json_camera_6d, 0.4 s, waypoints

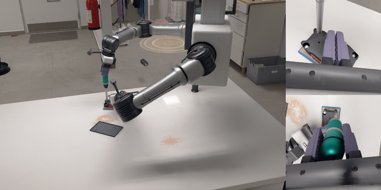R -216 -130 1837, -24 88 40, -20 -45 87, 32. L -168 12 1881, -42 -9 90, 89 -22 39, 1. Base. Camera 948, -2 -89 -46
{"right": {"position": [-0.216, -0.130, 1.837], "rotation": [-0.949, -0.130, -0.285, -0.201, -0.448, 0.871], "gripper": 0.032}, "left": {"position": [-0.168, 0.012, 1.881], "rotation": [-0.167, -0.971, -0.169, 0.893, -0.222, 0.393], "gripper": 0.001}, "base": [0.000, 0.000, 0.000]}

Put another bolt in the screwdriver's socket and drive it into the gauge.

{"right": {"position": [-0.215, -0.127, 1.838], "rotation": [-0.949, -0.131, -0.285, -0.200, -0.448, 0.871], "gripper": 0.000}, "left": {"position": [-0.166, 0.016, 1.882], "rotation": [-0.171, -0.972, -0.162, 0.892, -0.223, 0.392], "gripper": 0.006}, "base": [0.000, 0.000, 0.000]}
